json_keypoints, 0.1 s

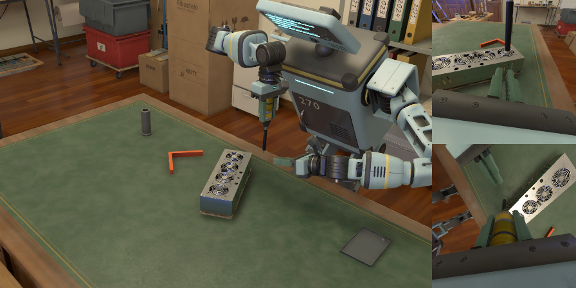R 464 25 264, 1 3 -100, 100 -9 0, 32. L 460 84 120, 18 -95 -24, -97 -13 -21, 8. Base. Camera 1552 898 918, -61 -62 -48, -72 69 2
{"right": {"points": [463.0, 21.5, 384.4, 437.7, 27.6, 264.3, 489.9, 22.9, 264.6]}, "left": {"points": [437.7, 198.8, 149.3, 446.0, 82.5, 117.4, 473.2, 86.2, 123.2]}, "base": [0.0, 0.0, 0.000]}

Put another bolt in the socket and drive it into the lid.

{"right": {"points": [466.4, -24.9, 378.4, 456.8, -20.4, 258.4, 477.0, -22.3, 258.5]}, "left": {"points": [435.7, 223.5, 166.2, 439.4, 113.0, 115.7, 473.1, 112.6, 133.5]}, "base": [-0.1, -0.2, 0.000]}
